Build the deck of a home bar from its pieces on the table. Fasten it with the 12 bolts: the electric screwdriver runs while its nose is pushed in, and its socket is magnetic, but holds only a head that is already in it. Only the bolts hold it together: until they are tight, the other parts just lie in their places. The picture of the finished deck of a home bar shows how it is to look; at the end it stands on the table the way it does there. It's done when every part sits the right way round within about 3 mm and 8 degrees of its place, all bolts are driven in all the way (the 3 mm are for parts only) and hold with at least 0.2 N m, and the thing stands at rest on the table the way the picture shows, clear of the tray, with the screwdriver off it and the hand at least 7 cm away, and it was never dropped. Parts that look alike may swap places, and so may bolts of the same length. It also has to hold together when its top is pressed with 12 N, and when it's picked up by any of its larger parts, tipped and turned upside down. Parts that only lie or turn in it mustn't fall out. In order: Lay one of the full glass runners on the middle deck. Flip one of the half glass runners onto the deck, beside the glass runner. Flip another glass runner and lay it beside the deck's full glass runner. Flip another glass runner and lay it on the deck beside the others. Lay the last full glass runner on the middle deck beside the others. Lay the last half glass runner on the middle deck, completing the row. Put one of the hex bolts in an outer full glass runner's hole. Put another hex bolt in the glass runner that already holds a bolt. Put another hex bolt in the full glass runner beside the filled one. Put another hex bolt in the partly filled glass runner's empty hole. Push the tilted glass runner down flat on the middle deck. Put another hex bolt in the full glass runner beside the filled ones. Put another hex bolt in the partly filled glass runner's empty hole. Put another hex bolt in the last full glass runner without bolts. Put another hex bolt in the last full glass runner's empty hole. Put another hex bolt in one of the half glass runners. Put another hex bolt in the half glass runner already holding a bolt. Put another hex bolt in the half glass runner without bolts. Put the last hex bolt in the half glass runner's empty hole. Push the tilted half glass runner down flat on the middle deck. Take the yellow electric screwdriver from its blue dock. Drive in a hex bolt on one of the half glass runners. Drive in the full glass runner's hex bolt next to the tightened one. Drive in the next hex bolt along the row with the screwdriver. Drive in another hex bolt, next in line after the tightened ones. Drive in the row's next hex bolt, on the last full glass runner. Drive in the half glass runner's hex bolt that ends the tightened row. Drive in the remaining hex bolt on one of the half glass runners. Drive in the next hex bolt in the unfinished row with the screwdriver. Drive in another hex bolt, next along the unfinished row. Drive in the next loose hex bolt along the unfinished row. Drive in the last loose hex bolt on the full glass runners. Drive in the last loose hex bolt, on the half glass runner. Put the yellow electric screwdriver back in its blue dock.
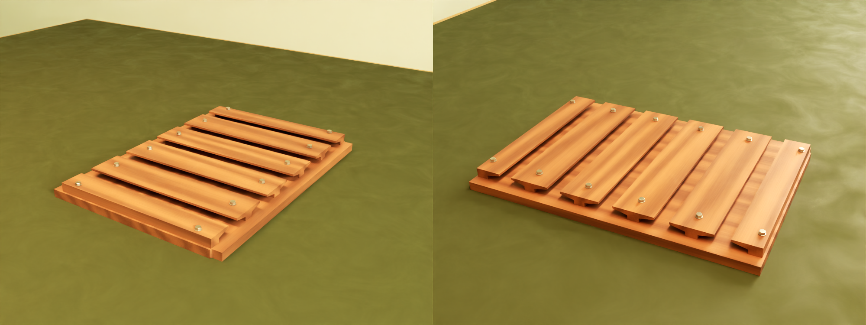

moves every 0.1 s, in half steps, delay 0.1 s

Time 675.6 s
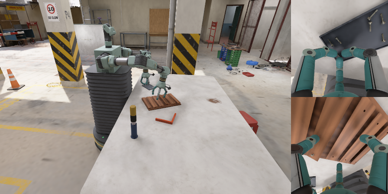C527 R531659563479598493407478470108t500439646i554531647m446531647e491570530 L502668653500600500562500422012t500514633i512493633m488493633e503598722

R520464501505500486500t500523499i472484498m528484498
R532468501507500476500t500532495i461477491m539477491
R540472502509500470500t500529493i466481488m534481488
R542474502511500470500t500499502i504502502m496503502
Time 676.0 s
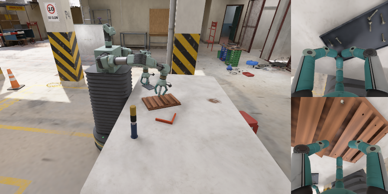C527 R535654564487599496406486469039t500468644i522513643m478513643e490567529 L502668653500600500562500422012t500514633i512493633m488493633e503598722

R532480501509500476500t500489504
Ri518510507
hold
R502496500m497501500
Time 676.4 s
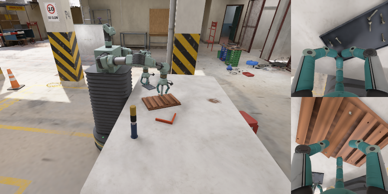C527 R540651564499600500405499469058t500462646i532518647m468519647e488566525 L502668653500600500562500422012t500514633i512493633m488493633e503598722

hold
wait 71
Rt500498500i502501500m499501500
R490500490500500502500t500495500i504503500m496502500
R481502475498500506500t500499500i502501500m499501500
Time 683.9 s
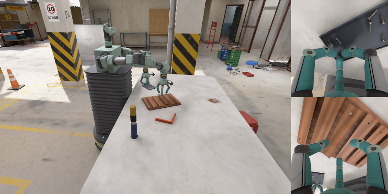C527 R540651564499600500405499469061t500461646i533519647m467519647e488566525 L502668653500600500562500422012t500514633i512493633m488493633e503598722

R468502455496500512500t500492500i508505500m492505500
R458502438495500516500t500499500i502501500m498501500
R453500428493500518500t500491500i508505500m492505500
R451502422493500520500t500498500i501501500m498501500
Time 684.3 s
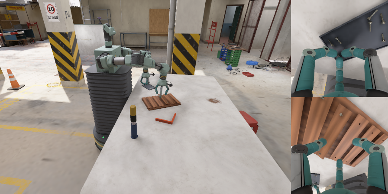C527 R536652558493600498405493469072t500456646i539522647m462522647e486566522 L502668653500600500562500422012t500514633i512493633m488493633e503598722

R449502422493500520500t500490500i508505500m492505500
R449504424493500520500t500494501i501501500m498501500
R456508436495500516500t500491500i508504500m492505500
R470516457496500512500t500489500i511506500m489506500
